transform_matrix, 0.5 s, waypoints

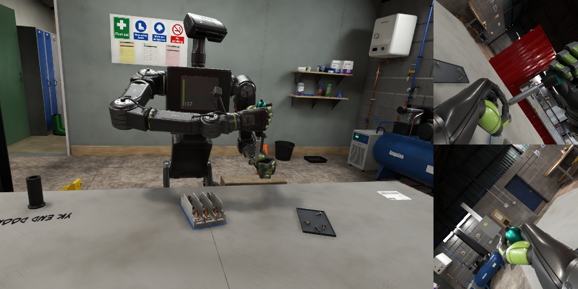R 396 197 340, -67 74 9, 74 65 15, 0, tips 35 63 103, 20 38 68, 6 37 68, -9 32 64, -22 31 61. L 448 147 158, 58 -81 10, -81 -58 0, 0, tips 18 -41 106, 19 -54 108, 7 -45 63, -10 -43 56, -22 -42 51. Base. Camera 1237 -176 441, -94 22 -25, 21 98 6
right matrix: -0.055 0.741 -0.670 0.396 -0.171 0.654 0.737 0.197 0.984 0.155 0.091 0.340; gripper: 0.000; thumb: 0.035 0.063 0.103; index: 0.020 0.038 0.068; middle: 0.006 0.037 0.068; ring: -0.009 0.032 0.064; little: -0.022 0.031 0.061
left matrix: -0.057 -0.814 0.579 0.448 0.087 -0.581 -0.809 0.147 0.995 0.004 0.103 0.158; gripper: 0.000; thumb: 0.018 -0.041 0.106; index: 0.019 -0.054 0.108; middle: 0.007 -0.045 0.063; ring: -0.010 -0.043 0.056; little: -0.022 -0.042 0.051
base: 0.000 0.000 0.000

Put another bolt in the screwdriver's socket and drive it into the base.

right matrix: -0.058 0.741 -0.669 0.397 -0.173 0.652 0.738 0.198 0.983 0.158 0.090 0.339; thumb: 0.034 0.064 0.102; index: 0.022 0.046 0.055; middle: 0.005 0.045 0.055; ring: -0.011 0.043 0.053; little: -0.023 0.040 0.050
left matrix: -0.079 -0.814 0.575 0.449 0.118 -0.581 -0.806 0.148 0.990 0.004 0.142 0.161; thumb: 0.021 -0.058 0.094; index: 0.023 -0.037 0.095; little: -0.021 -0.042 0.051
